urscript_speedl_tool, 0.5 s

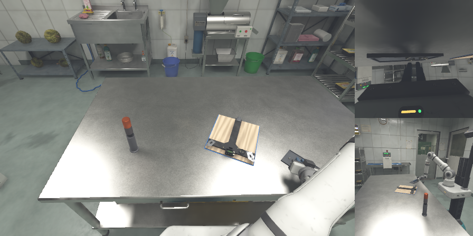R 580 703 449, 39 47 80, -90 0 44, 10. Base. Head 0 43. Camera 731, 0 69 73, 100 0 0

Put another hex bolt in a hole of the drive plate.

speedl(in_tool([0.009, -0.003, 0.007, -0.16, 0.00, -0.08]), a=5)
rq_move(231)
set_base([0.000, 0.000, 0.000])
set_head([0.00, 0.00])
